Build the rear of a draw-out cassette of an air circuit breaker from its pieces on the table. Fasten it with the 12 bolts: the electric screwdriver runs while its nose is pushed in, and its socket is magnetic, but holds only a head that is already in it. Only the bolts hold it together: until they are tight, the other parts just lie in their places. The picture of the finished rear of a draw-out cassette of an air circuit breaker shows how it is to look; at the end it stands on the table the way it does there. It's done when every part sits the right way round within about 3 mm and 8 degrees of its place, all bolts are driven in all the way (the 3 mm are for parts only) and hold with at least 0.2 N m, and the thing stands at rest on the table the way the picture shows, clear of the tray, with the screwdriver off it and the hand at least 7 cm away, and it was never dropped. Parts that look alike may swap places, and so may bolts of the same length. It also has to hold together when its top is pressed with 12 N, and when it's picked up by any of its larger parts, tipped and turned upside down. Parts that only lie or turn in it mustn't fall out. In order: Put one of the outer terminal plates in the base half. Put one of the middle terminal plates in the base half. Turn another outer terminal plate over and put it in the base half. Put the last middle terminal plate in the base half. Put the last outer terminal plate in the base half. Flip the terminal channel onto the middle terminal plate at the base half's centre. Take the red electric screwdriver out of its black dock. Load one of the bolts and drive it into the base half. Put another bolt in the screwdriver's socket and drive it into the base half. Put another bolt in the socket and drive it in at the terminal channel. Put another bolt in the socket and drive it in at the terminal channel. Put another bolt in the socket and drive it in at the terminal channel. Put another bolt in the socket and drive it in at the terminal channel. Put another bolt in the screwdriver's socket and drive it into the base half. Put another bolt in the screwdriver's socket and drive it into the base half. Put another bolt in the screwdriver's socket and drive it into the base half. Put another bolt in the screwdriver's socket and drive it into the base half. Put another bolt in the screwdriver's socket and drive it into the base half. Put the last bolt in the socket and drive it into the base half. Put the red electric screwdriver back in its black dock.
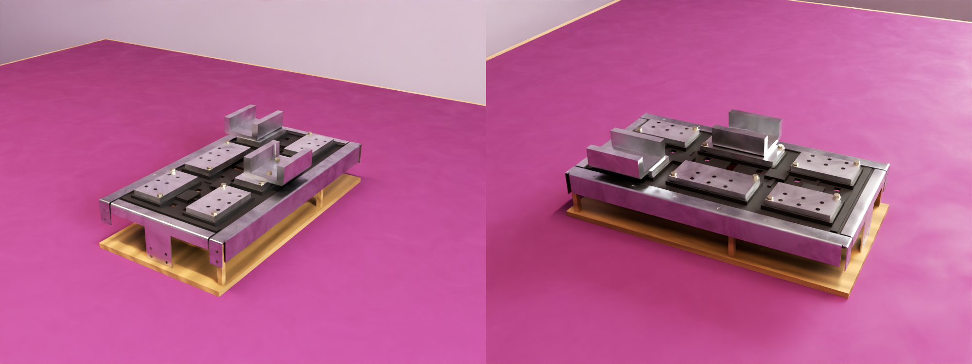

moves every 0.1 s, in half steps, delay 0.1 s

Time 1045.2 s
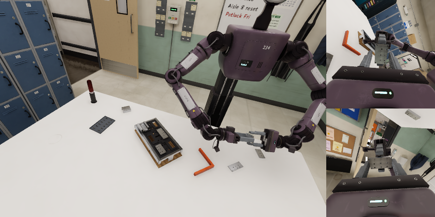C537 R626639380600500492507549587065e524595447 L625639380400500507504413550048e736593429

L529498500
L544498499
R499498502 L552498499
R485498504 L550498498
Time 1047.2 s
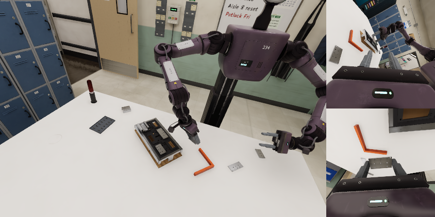C537 R554657387544590497455525586065e505564455 L641639379400500507504413550048e743588432

R403518511502496547500
R414520509501496542500
R432526507502498533500
R459534506503498521500
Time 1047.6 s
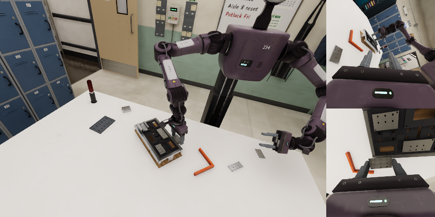C537 R533662389511599499447506584065e505562455 L641639379400500507504413550048e743588432

R481536504501500513500
R494528501
R501520503
hold
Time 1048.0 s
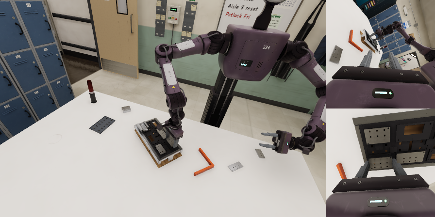C537 R527669390500600501446499584065e507565452 L641639379400500507504413550048e743588432

R502500501
hold
hold
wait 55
R503504502
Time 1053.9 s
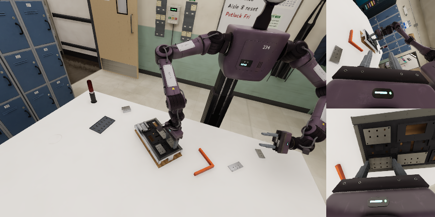C537 R527671390500600501446499584065e507565452 L641639379400500507504413550048e743588432

R503512502498498499500
R503512502
R502506501
R502502501
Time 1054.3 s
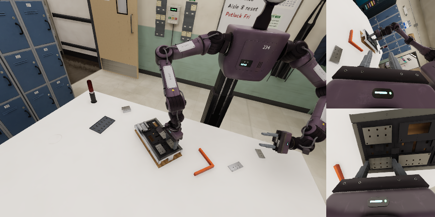C537 R527673390500600500446500584065e507566452 L641639379400500507504413550048e743588432

R501502503
hold
R501502503
hold
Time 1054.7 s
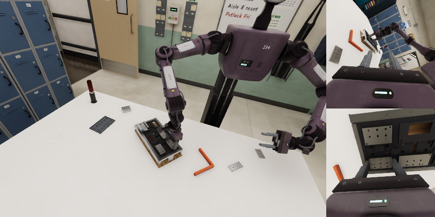C537 R527674390500600500446500584065e507567451 L641639379400500507504413550048e743588432

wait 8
R501500503500500500514
R501500503500500500509
hold
hold
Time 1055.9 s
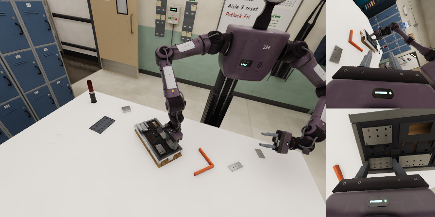C537 R527674390501600500446500584072e507567451 L641639379400500507504413550048e743588432

R502498501
hold
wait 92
R502494501 L508500503
R502478501 L523504501
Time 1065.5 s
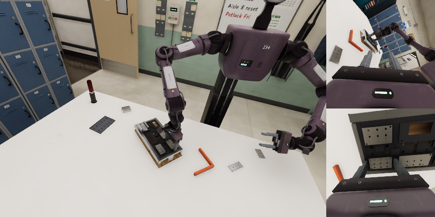C537 R527674390500600500446500584074e507567451 L641639379400500508504413550048e743588432

R506460502500500500475 L542508502
R517446500500502500500 L561510503
R534450497 L578512503
R564478488500504500500e513502467 L589514500
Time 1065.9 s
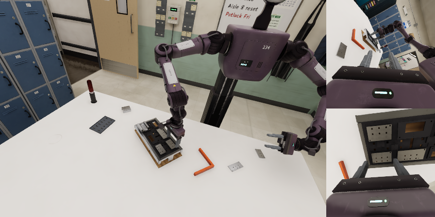C537 R529665389500600500446500584073e506564453 L651641379400500507504413550048e745586434

R587506482500504500500 L594514501
R597516479500504500500 L590516499
R597518482500506500500 L583514499
R595518482500506500500 L567510502
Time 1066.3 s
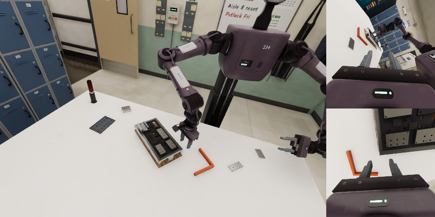C537 R549666385501600500449500586049e510567444 L672645379400500507503413550048e748582435

R595518482500504500500 L551506503
R596516483500504500500 L534504504
R595514485500506500500e558524440 L519502501
R595516485500506500500 L507500500
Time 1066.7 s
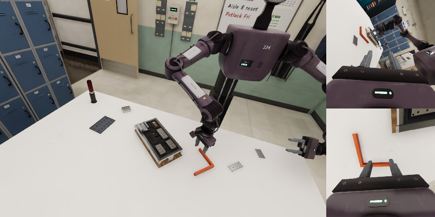C537 R570670380500600500453500588049e520574432 L682647379400500507504413550048e749580435

R595516482499504502500
R595516482500504500500 L498498503
R593516481500506500500
R593516481
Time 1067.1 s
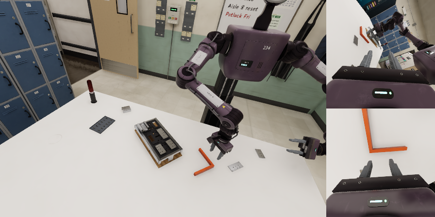C537 R592674375500600500456500590049e535580420 L683647378400500508504413550048e749580434

R592516483500504500500
R586516484498506499500
R578514485498504499500
R564510488500502500500
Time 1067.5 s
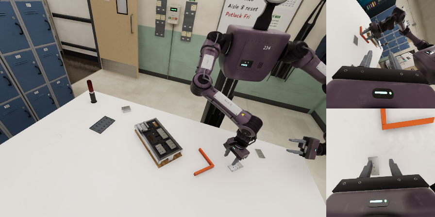C537 R612678371500600500460500592049e553584413 L683647378400500508504413550048e749580435

R549506492500502500500
R532504495
R517502497498502499500
R504500501
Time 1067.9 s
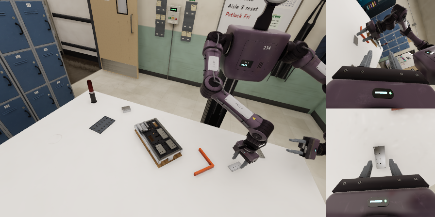C537 R622680369499600501461499592049e566585410 L683647378400500508504413550048e749580435

hold
hold
R499498502
hold
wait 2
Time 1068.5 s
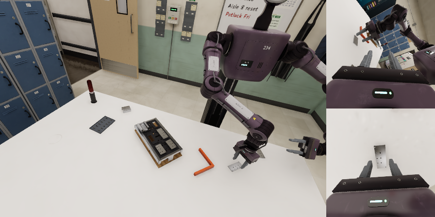C537 R622680369500600500461500592049e566585410 L683647378400500508504413550048e749580435

hold
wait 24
R498506503
R498520503
R498530503500498500500
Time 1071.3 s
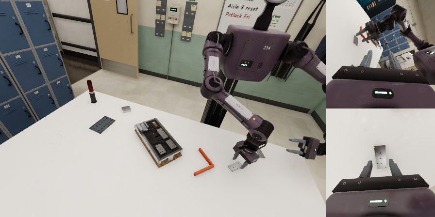C537 R622681369500600500461500592049e566585410 L683647378400500508504413550048e749580435

R498530503
R498526503
R497520505
R498510503
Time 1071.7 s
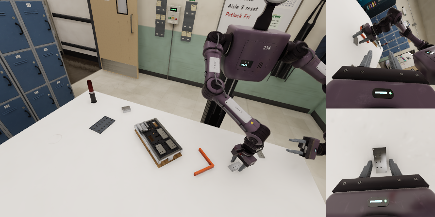C537 R622687369500600500461499592049e569588412 L683647378400500508504413550048e749580435

R499502502
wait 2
R498498503500500500460
R498498503500500500460
R499498502498500499460
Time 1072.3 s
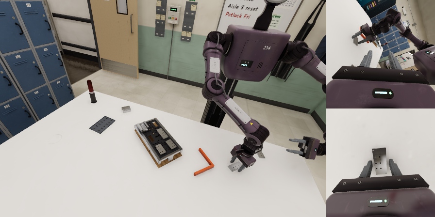C537 R622689369500600500461499592049e570588412 L683647378400500508504413550048e749580435

hold
R498498503500500500460
hold
hold
hold
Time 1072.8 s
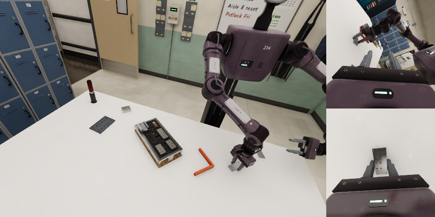C537 R622689369500600500461500592036e569589412 L683647378400500508504413550048e749580435

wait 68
R499496502 L498500503498500499530
R499484502 L494504505493500493500
R496466502 L492512509487500484500
R491450503500502500500 L489518512481502475500
R481446506500506500500 L485524514477504467500
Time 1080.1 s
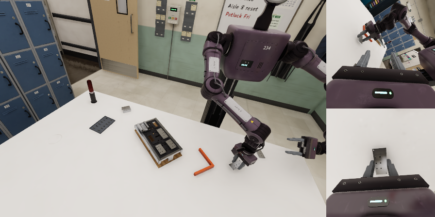C537 R622684369500600500461500592036e568587411 L682649379401509507497417556068e750578435

R454454514500514500500e448482501 L484530516473506462500
R428468521501522498500 L483534518471508458500
R413480525501528498500 L483536518469512457500
R407486526500530500500e423486525 L485536519468514454500
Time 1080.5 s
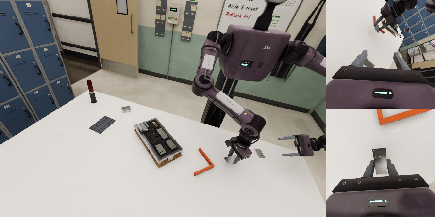C537 R610675372500600500473500596036e555584413 L679657382408539507478435573078e753569434

R405488525502530501500e425476524 L486534517471516454500
R407488523502530501500 L488534518473518455500
R408490524500530500500 L489534519474520456500
R408488524500530500500 L490532518476522454500
